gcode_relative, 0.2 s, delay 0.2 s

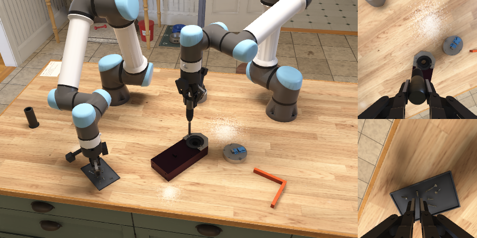R 594 -319 49, 0 0 -100, -88 -48 0, 8. L 361 9 247, 1 0 -100, 51 86 0, 30. Camera 1408 142 1025, -76 -13 -64, -16 99 -1

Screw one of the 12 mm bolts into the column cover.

T1 G91 G1 X0.2 Y-1.0 Z-4.1 A0.0 B0.0 C0.5 S8.9
T2 G91 G1 X-0.9 Y-0.4 Z-2.7 A0.0 B0.0 C0.0 S0.0
